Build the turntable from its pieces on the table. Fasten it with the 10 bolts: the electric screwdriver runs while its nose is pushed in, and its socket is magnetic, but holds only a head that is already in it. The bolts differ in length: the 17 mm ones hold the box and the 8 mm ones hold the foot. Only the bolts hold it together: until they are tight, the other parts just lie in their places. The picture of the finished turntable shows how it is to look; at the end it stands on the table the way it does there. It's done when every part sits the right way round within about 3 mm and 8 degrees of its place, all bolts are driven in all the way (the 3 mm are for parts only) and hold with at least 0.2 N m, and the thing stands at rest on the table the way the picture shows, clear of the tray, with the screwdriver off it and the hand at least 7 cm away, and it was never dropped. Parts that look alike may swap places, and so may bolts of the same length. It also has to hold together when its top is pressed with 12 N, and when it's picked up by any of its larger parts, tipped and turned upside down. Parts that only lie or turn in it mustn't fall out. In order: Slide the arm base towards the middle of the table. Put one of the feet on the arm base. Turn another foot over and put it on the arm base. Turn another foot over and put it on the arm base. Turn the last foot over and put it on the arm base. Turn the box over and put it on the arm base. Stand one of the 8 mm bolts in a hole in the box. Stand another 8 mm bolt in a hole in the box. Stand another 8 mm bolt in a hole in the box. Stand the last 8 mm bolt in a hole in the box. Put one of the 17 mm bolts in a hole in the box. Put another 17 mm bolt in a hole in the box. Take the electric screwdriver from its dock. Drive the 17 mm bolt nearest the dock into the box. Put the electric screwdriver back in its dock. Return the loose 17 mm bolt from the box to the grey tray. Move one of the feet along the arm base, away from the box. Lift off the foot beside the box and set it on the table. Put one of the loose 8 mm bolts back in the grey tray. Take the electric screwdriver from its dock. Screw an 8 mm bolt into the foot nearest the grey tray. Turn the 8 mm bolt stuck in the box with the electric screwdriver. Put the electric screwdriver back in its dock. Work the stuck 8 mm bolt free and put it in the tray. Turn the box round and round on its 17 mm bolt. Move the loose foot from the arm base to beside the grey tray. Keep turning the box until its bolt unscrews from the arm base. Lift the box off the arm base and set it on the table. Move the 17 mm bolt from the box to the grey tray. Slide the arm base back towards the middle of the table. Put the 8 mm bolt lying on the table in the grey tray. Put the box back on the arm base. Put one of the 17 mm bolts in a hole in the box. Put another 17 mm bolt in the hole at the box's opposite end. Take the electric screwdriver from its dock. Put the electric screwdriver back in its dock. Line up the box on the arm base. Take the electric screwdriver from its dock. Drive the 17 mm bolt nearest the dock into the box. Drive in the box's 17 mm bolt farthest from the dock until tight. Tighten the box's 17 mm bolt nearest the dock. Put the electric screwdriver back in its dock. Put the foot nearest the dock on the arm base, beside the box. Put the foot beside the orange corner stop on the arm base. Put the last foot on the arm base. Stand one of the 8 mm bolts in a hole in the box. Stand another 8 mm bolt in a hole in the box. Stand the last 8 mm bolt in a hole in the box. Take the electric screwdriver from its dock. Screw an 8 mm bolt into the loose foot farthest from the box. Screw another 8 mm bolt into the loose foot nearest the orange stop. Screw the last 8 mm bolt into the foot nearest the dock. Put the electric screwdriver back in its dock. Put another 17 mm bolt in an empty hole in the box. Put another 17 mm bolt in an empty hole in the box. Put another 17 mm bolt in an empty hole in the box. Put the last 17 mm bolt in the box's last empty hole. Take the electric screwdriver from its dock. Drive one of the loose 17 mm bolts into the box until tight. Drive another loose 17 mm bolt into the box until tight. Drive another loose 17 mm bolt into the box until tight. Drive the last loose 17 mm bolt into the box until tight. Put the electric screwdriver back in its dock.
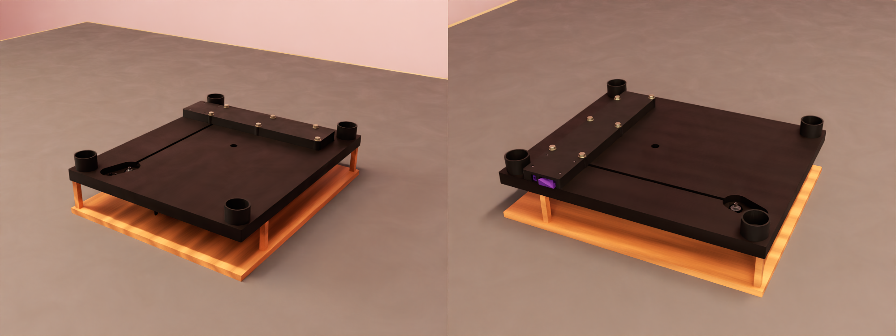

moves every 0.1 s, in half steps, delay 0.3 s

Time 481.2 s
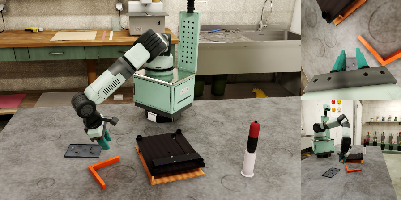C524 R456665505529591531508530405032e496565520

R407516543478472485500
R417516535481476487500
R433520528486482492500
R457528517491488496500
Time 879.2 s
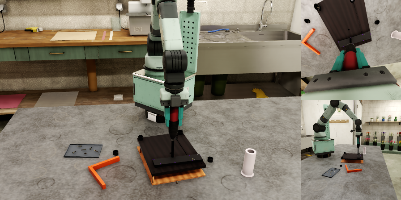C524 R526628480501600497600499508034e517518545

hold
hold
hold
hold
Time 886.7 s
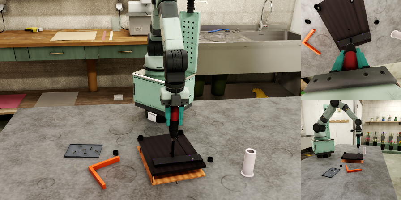C524 R527628480501600497600499507034e517518545

hold
hold
hold
hold
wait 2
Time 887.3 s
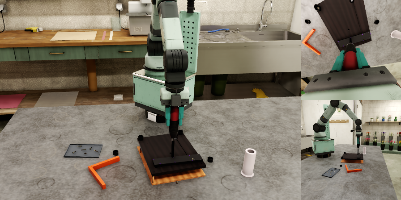C524 R527628480501600497600499507034e517518545

hold
hold
hold
hold
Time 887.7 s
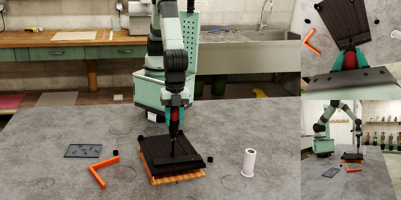C524 R527628480501600497600500508034e517518545

hold
hold
hold
hold
hold
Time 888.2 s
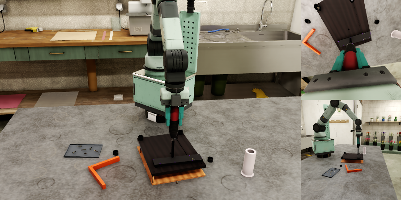C524 R527628480501600497600500508034e517518545

hold
hold
hold
hold
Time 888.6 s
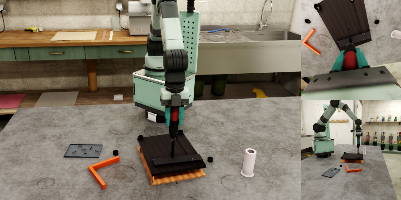C524 R526628480501600497600499508034e517518545

hold
hold
hold
hold
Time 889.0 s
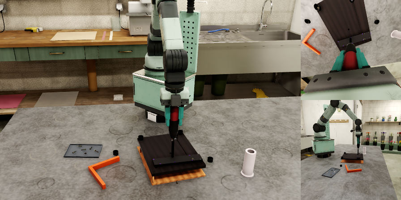C524 R527628480501600497600500508034e517518545

hold
R500502500500496500500
R502496499500494500500
R502474499
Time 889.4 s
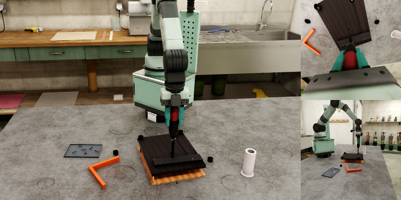C524 R527628480501600497600500508034e517518545

R502454499
R500458500
hold
hold
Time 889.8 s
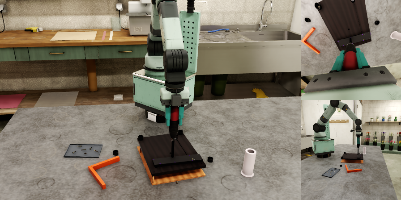C524 R527625480501600497599500510034e517516547

hold
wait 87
R500490500
R503478501
R515466498500494500500
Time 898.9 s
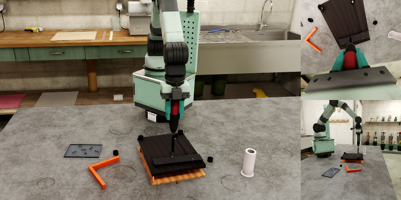C524 R527622480501600497599500510034e517515548

R533460497500488500500
R563466494500476500500
R591478495500464500500
R607488495500452500500
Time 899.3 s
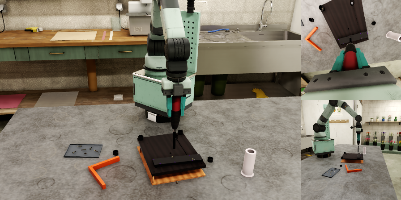C524 R530616480501600497599499514034e518514550

R609490494500444500500
R610490496500440500500
R610490496499438498500
R607490495499438498500
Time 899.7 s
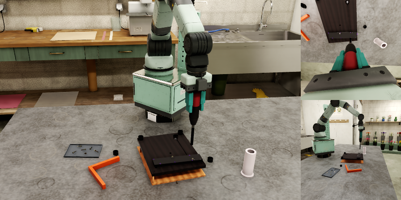C524 R550613479502600498589500545034e524516548

R607492495499436498500
R610492496499438498500
R608492496499444498500
R605492496497452499500
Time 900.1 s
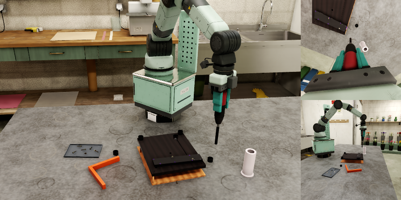C524 R575611477504600499556499583034e531521543

R598494495497460499500
R573504496500474500500
R546518497500484500500
R520516498
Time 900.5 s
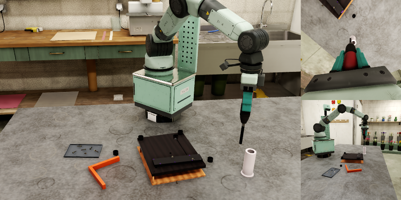C524 R594610477504600499529500596034e542530539

R506506499
hold
hold
hold
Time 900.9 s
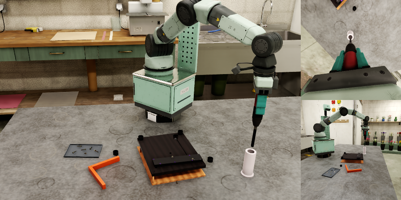C524 R600613476505600499522500597034e546535537

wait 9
R500500500
R498526501
R494560501
R494580501
R497578499
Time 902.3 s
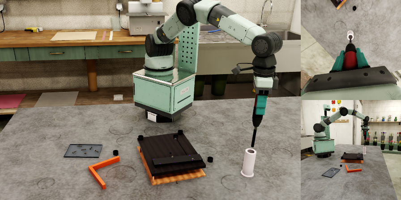C524 R600613476505600499523500597034e546535537

R500574500
R500566500
R498556501
R498548501
